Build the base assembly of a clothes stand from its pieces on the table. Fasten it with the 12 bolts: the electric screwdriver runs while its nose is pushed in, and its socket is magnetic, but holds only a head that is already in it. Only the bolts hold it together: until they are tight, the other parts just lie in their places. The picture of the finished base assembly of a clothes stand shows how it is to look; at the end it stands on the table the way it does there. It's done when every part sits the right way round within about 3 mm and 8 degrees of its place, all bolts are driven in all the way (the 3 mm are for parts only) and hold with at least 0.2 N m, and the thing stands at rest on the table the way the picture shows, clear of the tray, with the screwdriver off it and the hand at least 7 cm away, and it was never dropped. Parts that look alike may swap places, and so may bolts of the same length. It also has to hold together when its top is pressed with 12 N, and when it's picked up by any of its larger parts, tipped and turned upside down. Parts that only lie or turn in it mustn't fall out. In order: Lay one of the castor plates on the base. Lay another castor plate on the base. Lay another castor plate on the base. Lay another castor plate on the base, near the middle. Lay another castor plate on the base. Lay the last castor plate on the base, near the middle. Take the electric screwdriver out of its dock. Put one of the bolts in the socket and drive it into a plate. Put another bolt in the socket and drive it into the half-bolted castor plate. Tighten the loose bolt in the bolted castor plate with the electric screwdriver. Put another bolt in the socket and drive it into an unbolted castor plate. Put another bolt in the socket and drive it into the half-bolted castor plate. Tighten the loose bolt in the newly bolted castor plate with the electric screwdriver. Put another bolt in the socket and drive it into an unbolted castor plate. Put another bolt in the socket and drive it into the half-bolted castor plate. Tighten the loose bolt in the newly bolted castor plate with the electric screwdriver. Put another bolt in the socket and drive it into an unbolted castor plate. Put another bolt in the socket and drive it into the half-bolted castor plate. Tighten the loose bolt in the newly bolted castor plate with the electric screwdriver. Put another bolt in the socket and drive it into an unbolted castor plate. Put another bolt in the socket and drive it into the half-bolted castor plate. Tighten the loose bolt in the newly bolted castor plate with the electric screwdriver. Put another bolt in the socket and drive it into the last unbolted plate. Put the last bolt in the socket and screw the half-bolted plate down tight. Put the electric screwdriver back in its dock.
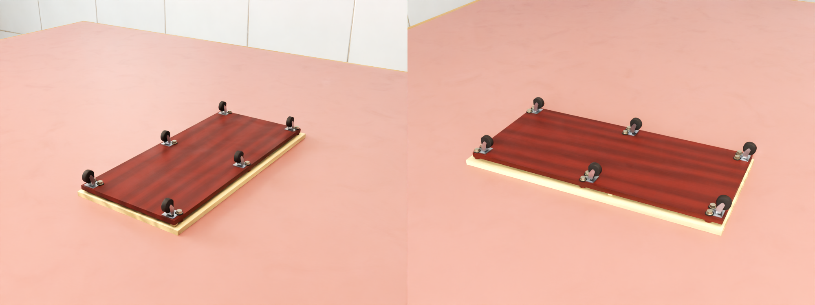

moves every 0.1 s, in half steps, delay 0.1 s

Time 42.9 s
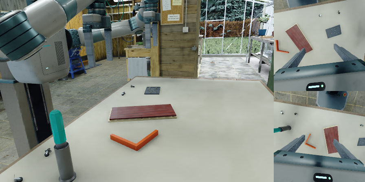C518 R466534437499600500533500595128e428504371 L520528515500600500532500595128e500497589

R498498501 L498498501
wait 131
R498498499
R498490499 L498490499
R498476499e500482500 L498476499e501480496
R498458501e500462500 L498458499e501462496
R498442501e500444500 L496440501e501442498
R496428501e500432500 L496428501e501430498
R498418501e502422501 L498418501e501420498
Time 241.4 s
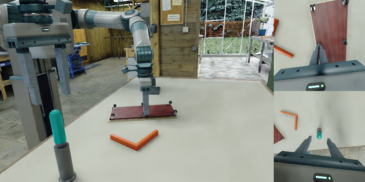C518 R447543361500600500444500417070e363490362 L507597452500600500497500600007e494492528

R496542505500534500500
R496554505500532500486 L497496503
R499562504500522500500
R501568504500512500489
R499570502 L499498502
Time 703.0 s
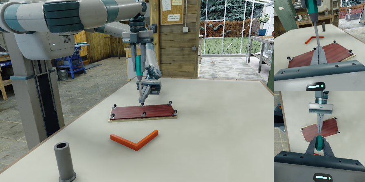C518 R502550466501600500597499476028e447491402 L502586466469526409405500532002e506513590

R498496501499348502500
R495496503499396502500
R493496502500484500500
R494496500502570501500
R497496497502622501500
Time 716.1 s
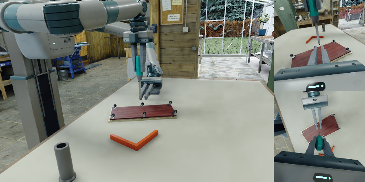C518 R502550465500600500582500442028e447493402 L504585472469526409405499532016e506511595

L499498504
L503494518504496501500
L508494536508490500505e498492543
Re500496500 L517496557520474504500
R501496504 L519500576529458506500
R516498511 L523500598538440511500
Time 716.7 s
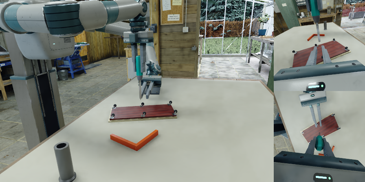C518 R502550465500600500582500442028e447492402 L507584479479533408402496521021e505508605

R534500518 L525504616544428515504
R561504528 L526502631550422521500
R585504537 L526500641553418526503e442514627
R604506543 L525502649557418531500
R618506547 L523508657560420536504
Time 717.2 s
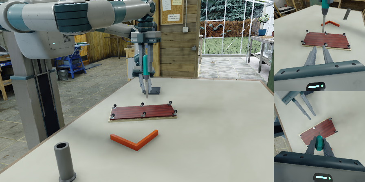C518 R514551471499600500582501442028e454492412 L512585504516562423407483467028e494510633

R619506547499500496500 L521510662562422543500e494442534
R614510544 L514514667565428548503
R589520532 L506512666565434555500
R559532519 L497508666566440561504
R529534506 L490504664566446567500
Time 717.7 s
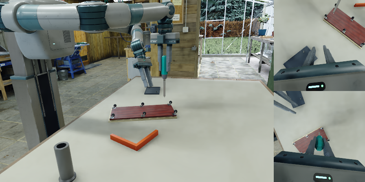C518 R534554479499600500582501442028e463491429 L515588532521590461437482424039e493500638

R513530500 L486498661565452571503
R502522501 L486494654562460574500
R499520502 L491492645555466575500
R498516501 L495502611543476560500
R498514499 L498522572527484541500
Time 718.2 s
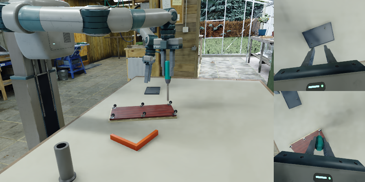C518 R536560479501600500582499442028e464494433 L514588563480598501469495405042e495491636

R498510499 L500532535516492523500e519518464
R499508498e503508511 L500534515
R500506500 L501526504e511512478
R500504500 L500520500
R498506501 L498516499
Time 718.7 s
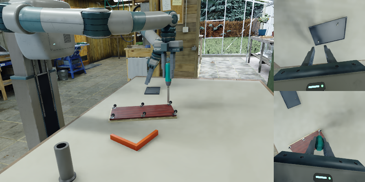C518 R537563479501600500582499442028e464496434 L514594570466594509475500403042e498494631

R498504501
R498504499
R496504499
R496504499
hold
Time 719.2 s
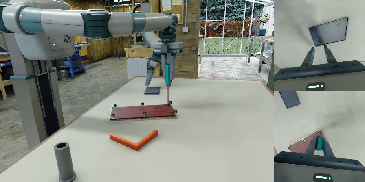C518 R537565480501600500582499442028e464497434 L514596570466594509475500403042e498495631

hold
R498498499
hold
hold
hold
hold
hold
hold
hold
hold
hold
R496496499
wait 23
L498498499500500500472
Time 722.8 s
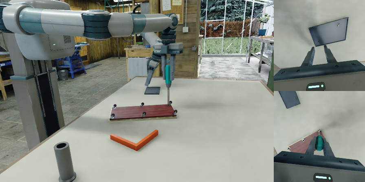C518 R537565480501600500582499442028e464498435 L514596570466594509475500403042e498495631

L498500499
R496496501 L500506500500500500481
R494496500 L501510498
L502512499
R494498498 L501512498
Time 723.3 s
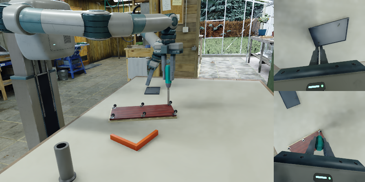C518 R537565480501600500582499442028e464498434 L514597570466594509475500403006e498496630

R496500499 L498512499
R496500499 L496512499
R497500497 L498510499
L498508499
R499500496 L498508499
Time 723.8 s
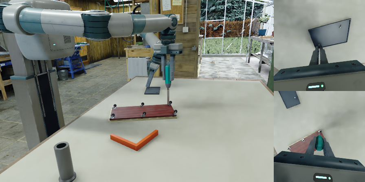C518 R537566480501600500582499442028e464498434 L514600570466594509475500403006e498497629

R501500498 L498506499
R499500502 L498506499501500498503
R497498503 L498502499501500498503
R493498502500500500500 L496500499500500500503
R494500498 L496500499500500500500
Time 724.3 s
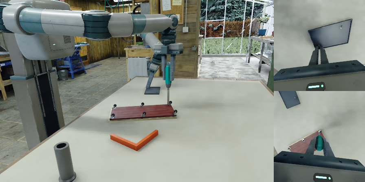C518 R537566480500600499582499442028e464498435 L515601570467594509474500403008e499498629

R495500494
hold
R496498499
L496500499500500500503
L496500499500500500491
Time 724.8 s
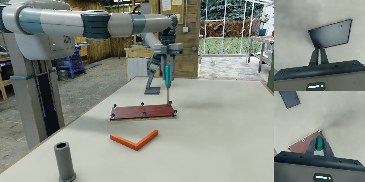C518 R537566480501600500582500442028e464498434 L515601570467594509475500403012e499498629

hold
hold
hold
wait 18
L496488499
L497470497
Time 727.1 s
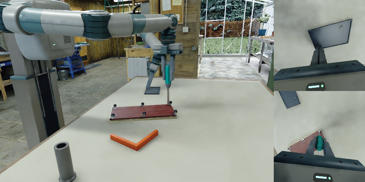C518 R537566480501600500582499442028e464498434 L515601570467594509474500403002e498498629

L499450489501502496500
R496500499 L498436477500504492500
R496502499 L500440450500510479500e512460481
R496504499 L501454417500514465500
R496506499 L503470388499520454500
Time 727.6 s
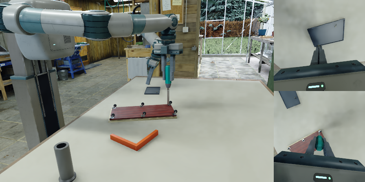C518 R537566480500600500582500442028e464498435 L515592566473596510472502404002e499491628

L501484369497524447500
L502490357490528443500
R498504499 L504492349485530444500e532500405
R498504501499500502500 L503490347478532446500
R499502502497500503500 L499486346473534448500
